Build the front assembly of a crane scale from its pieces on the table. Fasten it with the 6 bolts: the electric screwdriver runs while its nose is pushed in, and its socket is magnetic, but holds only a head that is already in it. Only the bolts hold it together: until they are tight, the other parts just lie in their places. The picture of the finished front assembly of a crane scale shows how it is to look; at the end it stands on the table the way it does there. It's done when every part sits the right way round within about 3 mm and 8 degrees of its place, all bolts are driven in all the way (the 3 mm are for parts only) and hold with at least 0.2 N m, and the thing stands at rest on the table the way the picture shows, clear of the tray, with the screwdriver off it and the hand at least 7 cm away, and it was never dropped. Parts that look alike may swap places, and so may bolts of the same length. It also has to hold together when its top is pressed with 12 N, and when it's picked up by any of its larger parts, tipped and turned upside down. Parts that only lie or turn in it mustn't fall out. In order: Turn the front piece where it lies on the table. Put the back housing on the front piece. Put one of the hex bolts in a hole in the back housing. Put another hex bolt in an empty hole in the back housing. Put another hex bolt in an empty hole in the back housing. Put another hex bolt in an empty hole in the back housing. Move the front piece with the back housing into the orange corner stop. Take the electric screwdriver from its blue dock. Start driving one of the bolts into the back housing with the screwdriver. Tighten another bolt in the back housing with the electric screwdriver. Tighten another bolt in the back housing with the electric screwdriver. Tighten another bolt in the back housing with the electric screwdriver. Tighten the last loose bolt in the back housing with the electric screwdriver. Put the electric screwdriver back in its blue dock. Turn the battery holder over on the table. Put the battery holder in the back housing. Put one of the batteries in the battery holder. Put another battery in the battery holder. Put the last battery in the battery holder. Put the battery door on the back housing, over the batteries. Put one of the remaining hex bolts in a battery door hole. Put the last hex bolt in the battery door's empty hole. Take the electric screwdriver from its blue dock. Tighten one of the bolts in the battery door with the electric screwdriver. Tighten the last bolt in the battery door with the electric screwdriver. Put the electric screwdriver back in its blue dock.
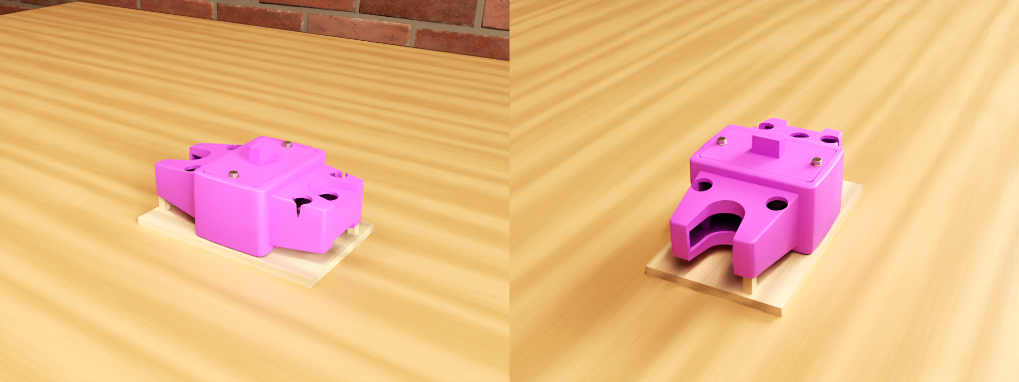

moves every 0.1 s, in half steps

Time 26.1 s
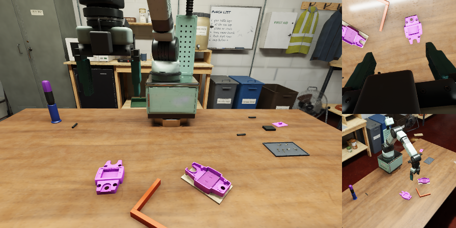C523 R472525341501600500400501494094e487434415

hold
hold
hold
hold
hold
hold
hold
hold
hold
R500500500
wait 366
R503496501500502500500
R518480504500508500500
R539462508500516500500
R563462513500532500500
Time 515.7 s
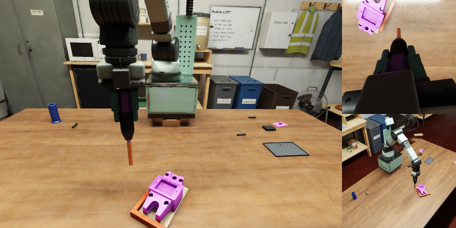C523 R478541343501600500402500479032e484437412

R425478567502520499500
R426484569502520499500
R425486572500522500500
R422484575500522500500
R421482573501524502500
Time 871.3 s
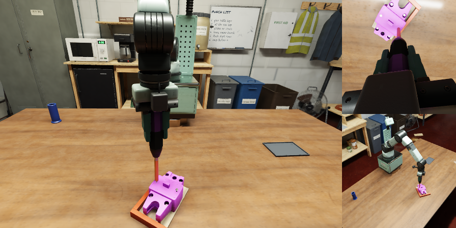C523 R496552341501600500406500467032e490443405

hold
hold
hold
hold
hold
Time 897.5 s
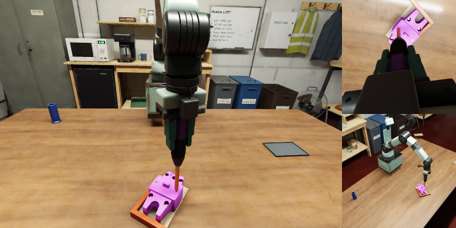C523 R510552334500600500408500460032e499448400

hold
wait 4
R500500500
R500504500
R500506500
hold
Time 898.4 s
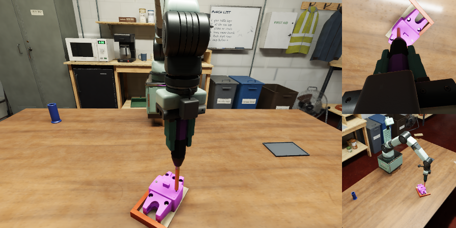C523 R510553334500600500408500460032e499448400

R500506500
hold
R500506500
hold
R501508502
hold
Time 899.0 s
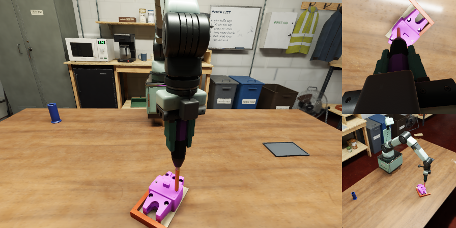C523 R510553333500600500408500460032e499448400

hold
hold
R498506501
hold
hold
R500506500
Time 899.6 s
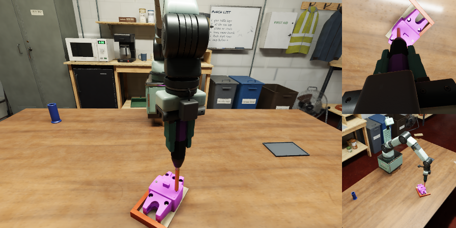C523 R510553333500600500408500460032e499448400

hold
hold
R500508500
hold
hold
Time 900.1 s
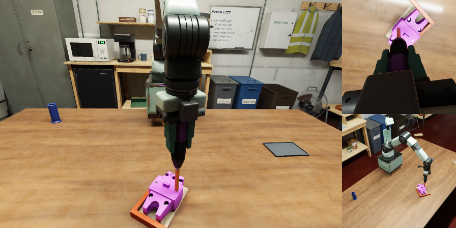C523 R510554333500600501408500460032e499448399

hold
hold
hold
hold
hold
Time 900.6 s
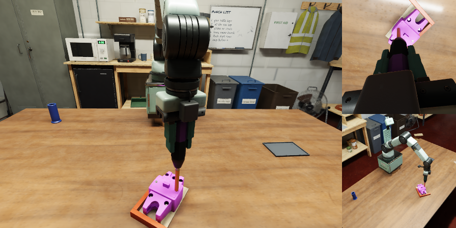C523 R510554333500600501408500460032e499448399

R499508503
hold
hold
R500504500
hold
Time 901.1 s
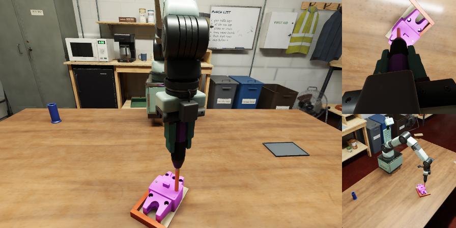C523 R510554333500600500408500460032e499448399

hold
hold
hold
hold
R500506500
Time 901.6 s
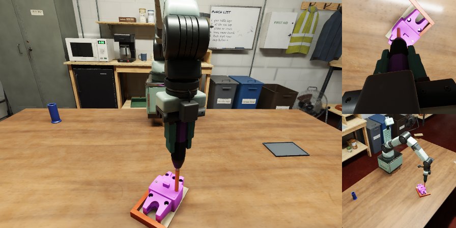C523 R510554333500600500408500460032e499448399

hold
hold
R499506503
hold
hold
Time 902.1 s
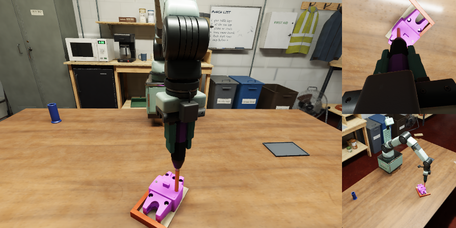C523 R510554334500600500408500460032e499448399

R500506500
hold
R500508500
hold
hold
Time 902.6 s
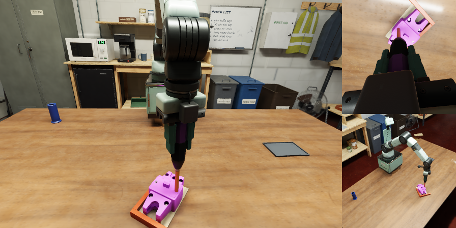C523 R510555333500600500408500460032e499449399

hold
R499508503
hold
hold
hold
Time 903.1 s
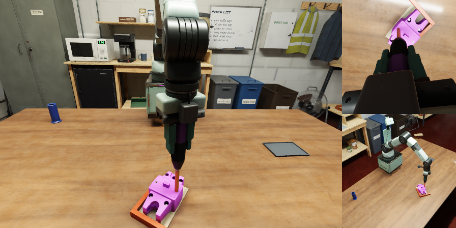C523 R510555334500600500408500460032e499449399

R500508500
hold
hold
hold
R498508501
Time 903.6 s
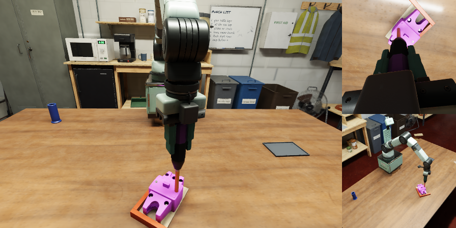C523 R510555333500600500408500460032e499449399

hold
hold
hold
hold
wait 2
Re510502499
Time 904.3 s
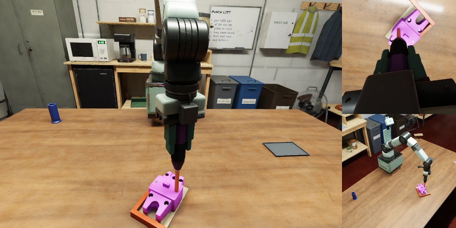C523 R510555333500600500408500460032e499449399

hold
hold
hold
hold
hold
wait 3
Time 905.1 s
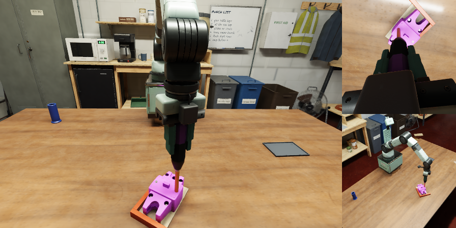C523 R510555333500600501408501460032e500449399

hold
hold
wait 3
R501504502
R501498502
R496496506496500495500
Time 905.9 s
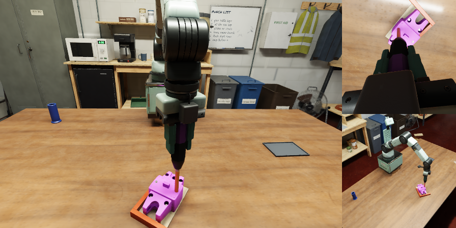C523 R510555333500600500408500460032e500449399

R485500511493500485500
R475502515489500480500
R473504513489500479500
R473506513489500479500
R475508515491500480500
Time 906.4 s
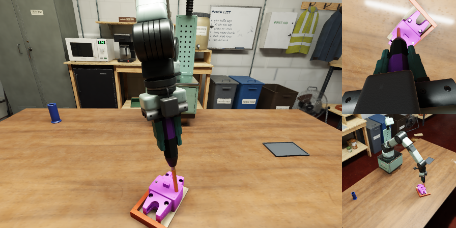C523 R504555337517598491409512459032e487444404

R475508515489500480500
R477508512490500482500
R476508510492500482500
R476510510492500482500
R476512510489500480500
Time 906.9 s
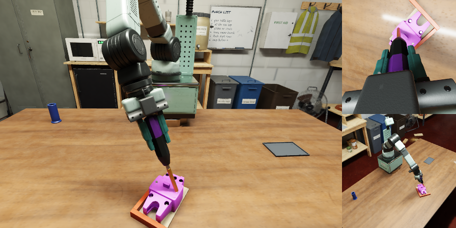C523 R498557339534593483413524458032e468446408

R476512510489500480500
R482506508491500486500
R491496503
R498488501
R501488502
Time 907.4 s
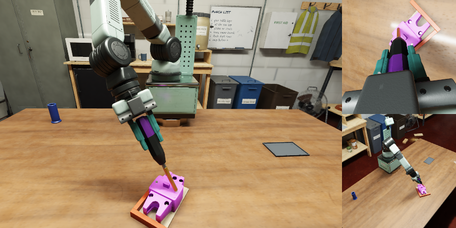C523 R494558341544587477416531456032e457449412

R501490502499500498500
hold
hold
R500498500
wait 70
R498496501
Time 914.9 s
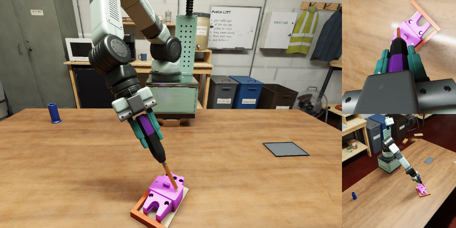C523 R494556342545586476416531456032e457448412

R491478509500502500500
R479454520503504501500
R461444534503508503500
R447446549506510506500
R437454559506512506500
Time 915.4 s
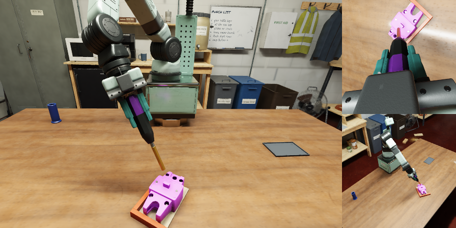C523 R485545350540589477412530462032e458439422

R434460560506514506500
R432470561507514508500
R430476561509516508500
R430478561509518508500
R429478560509518508500
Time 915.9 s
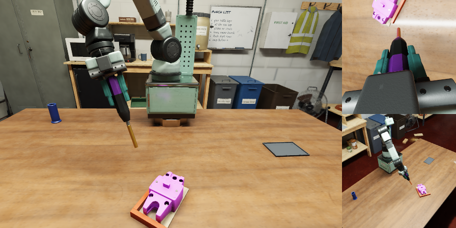C523 R467538366530592477406525477032e462429437

R429478560509518508500
R429480560509518508500
R430480561509520509500
R433484558509520508500
R433484558509520508500
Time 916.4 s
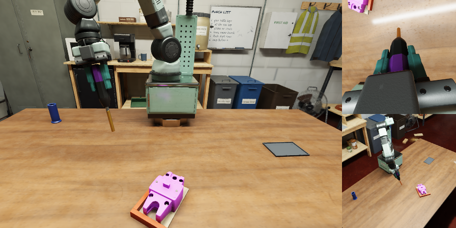C523 R450534380521596480402520494032e467424447

R435486558509520508500
R435486558509522508500
R431486559509524508500
R430488555508522506500
R427492558508522506500
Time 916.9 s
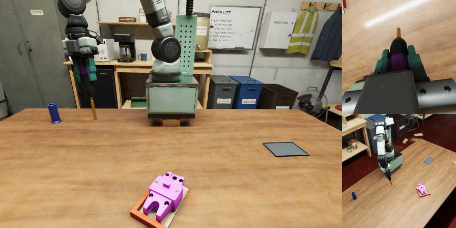C523 R431531397511598485402513517032e469422452

R429494558508522506500
R430494555508524506500
R429496553508524504500
R426496556508522504500
R424496557508522504500
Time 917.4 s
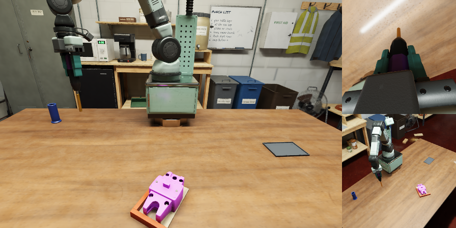C523 R411530412504599491408507538032e464423454

R425494554506522504500
R424498555505522503500
R420500558505522503500
R418502559505522503500
R414500558505522503500
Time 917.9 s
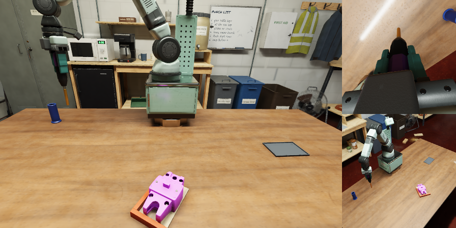C523 R390530427501600495417504556032e455427455

R418500557504520501500
R418500559503520501500
R422502562503518501500
R425504559503518501500e449534519
R423508560503518501500
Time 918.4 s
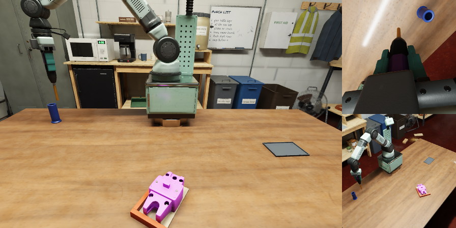C523 R369531442500600498428502570032e442435458

R420510558502516499500
R425512554502514499500
R436512547502510499500
R448516539503508501500
R465520527501506502500
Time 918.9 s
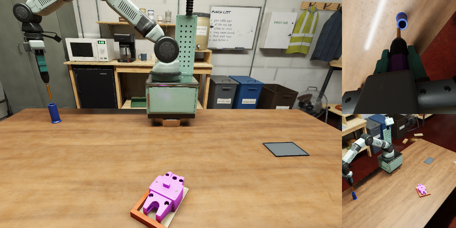C523 R352535455500600499436501577032e429447461

R482516515
hold
R497498499
hold
hold
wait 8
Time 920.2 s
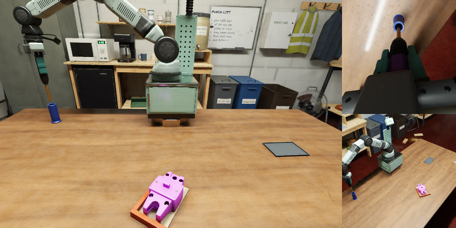C523 R350537456500600499437501577032e427449462

hold
R502506499
R503516501
R502522499
R497524499
R498538501
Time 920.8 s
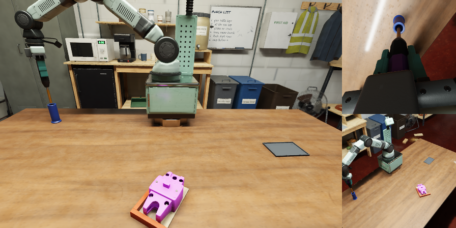C523 R350541456500600499437501577032e426451462

R499556503
R501566502
R501570497
R501570497
R501568497
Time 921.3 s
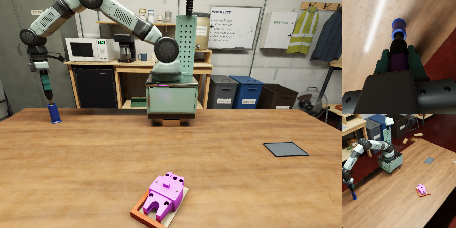C523 R350559456500600499437501578032e421458461

R501544497
R501518497
hold
hold
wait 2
R501500502
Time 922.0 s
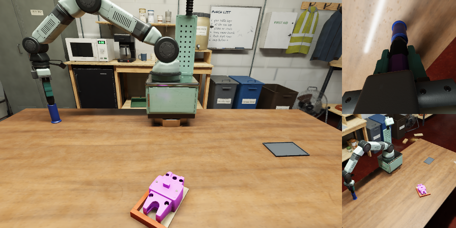C523 R351565456500600499437500578032e419461461

R499502503
R499506503
R501506502
R503506501
R503506501
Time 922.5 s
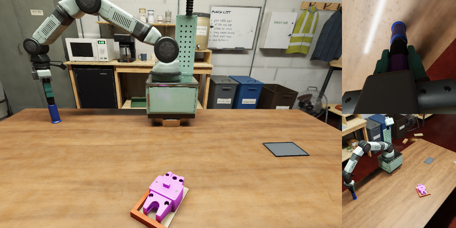C523 R350566456499600499437500577032e418462461

R500498500
R503498501
hold
hold
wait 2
R503498501499500498515
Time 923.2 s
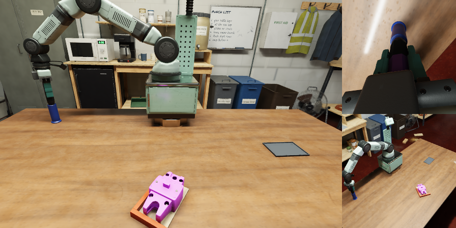C523 R350566456499600499437500577032e419462461

R503500501501500497514
hold
hold
hold
R500494500
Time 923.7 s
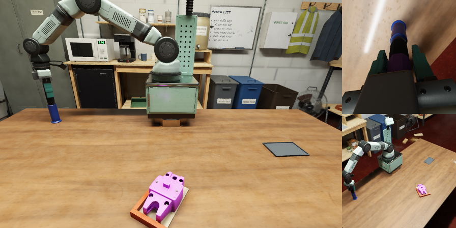C523 R351566456500600499437500578046e418462461

R500484500500500500514
R499460498
R499430498
R499410496
R499408496
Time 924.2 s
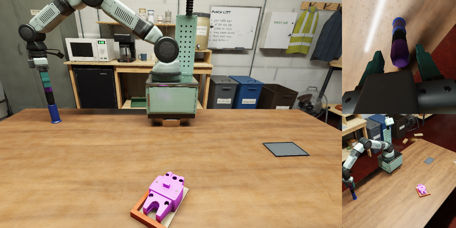C523 R351550456500600499437500577060e423455461

R497430499
R498470501
hold
hold
R500500500
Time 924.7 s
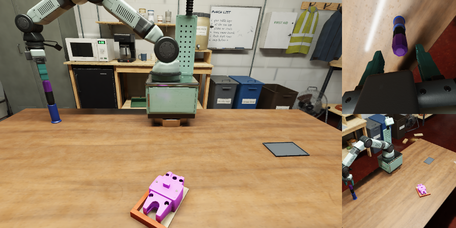C523 R350544455500600499437500577060e425452461

hold
hold
hold
hold
hold
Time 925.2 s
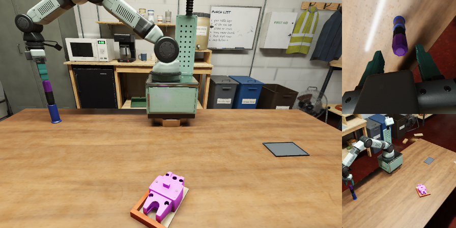C523 R350544455500600499437500577060e425452461

done
